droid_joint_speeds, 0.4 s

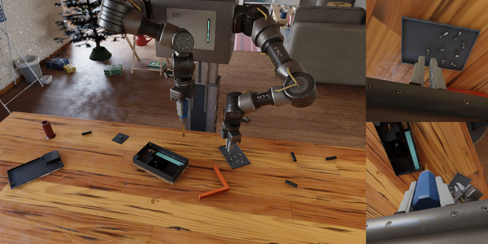R joints 106 -8 -107 106 -68 10 128, 400 40 275, 0 -1 -100, -97 26 0, 34. L joints 68 35 -115 121 -65 -34 114, 324 238 44, 0 0 -100, 85 53 0, 11. Torso joints 823. Base. Camera 1221 291 892, -75 -23 -62, -28 96 -2

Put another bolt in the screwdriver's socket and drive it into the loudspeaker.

[0.00, 0.00, 0.00, 0.00, 0.00, 0.00, 0.00, 1.00, -0.13, 0.00, 0.00, -0.16, 0.13, -0.05, -0.17, 0.90, 0.000, 0.000, 0.000, 0.000]
